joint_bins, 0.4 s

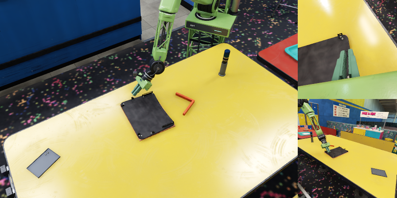R joints 4 54 103 -125 28 155, 1007 -166 813, 57 -43 -69, -63 -78 -3, 8. Torso joints 630. Base. Camera 1944 438 1971, -60 -31 -73, -44 90 -3

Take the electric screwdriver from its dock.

128 117 128 145 122 109 22 128 128 128 128
